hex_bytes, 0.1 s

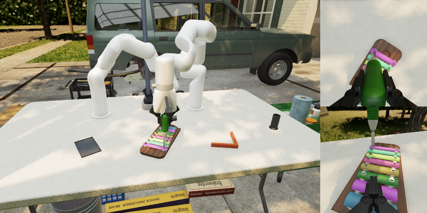R 42 555 988, -11 33 -94, -99 0 12, 0. L 20 424 795, 1 100 -1, -99 1 -17, 35. Camera 1360, 0 41 91, 100 0 0

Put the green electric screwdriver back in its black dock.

800801800800800800FFF7FF800800800800800FFF
